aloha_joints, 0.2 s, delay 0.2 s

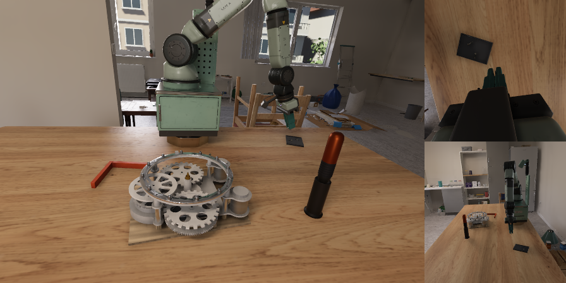R joints -70 44 4 122 -34 -9 15, 107 440 870, -2 39 -92, 100 5 0, 6. Camera 930 -52 1158, -90 16 -40, 15 99 6
[-1.228, 0.763, 0.071, 2.124, -0.602, -0.155, 0.264, 0.06]

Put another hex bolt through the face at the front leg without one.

[-0.857, 0.711, 0.303, 2.118, -0.666, 0.172, 0.212, 0.00]
